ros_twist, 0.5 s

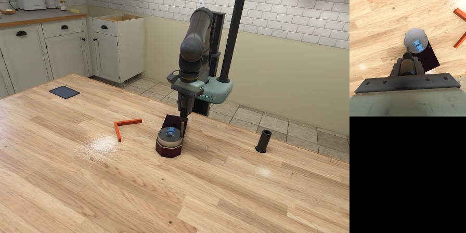R 663 198 201, 1 1 -100, -17 -99 -1, 30. Base. Camera 1331 471 617, -77 -36 -53, -47 88 8

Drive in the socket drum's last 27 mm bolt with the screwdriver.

twist: {linear: {x: 0.000, y: 0.000, z: 0.000}, angular: {x: 0.00, y: 0.00, z: 0.00}}
gripper: {position: 0.001}
cmd_vel: {linear: {x: 0.000, y: 0.000}, angular: {z: 0.000}}
